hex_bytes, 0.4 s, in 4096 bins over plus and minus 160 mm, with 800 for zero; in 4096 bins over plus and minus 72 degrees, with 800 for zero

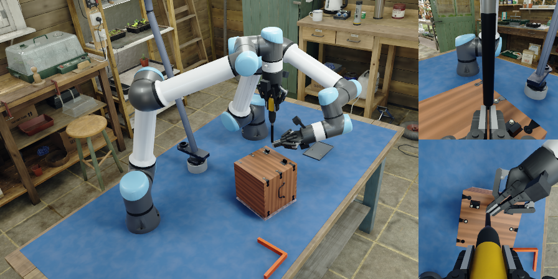R 176 730 1352, -1 100 0, 72 0 -69, 29. L 198 915 1352, -97 25 2, 2 0 100, 2. Camera 1183, -5 54 84, 100 10 0

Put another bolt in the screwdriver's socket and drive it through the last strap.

800800800800800800C547F3800803800800800D0E
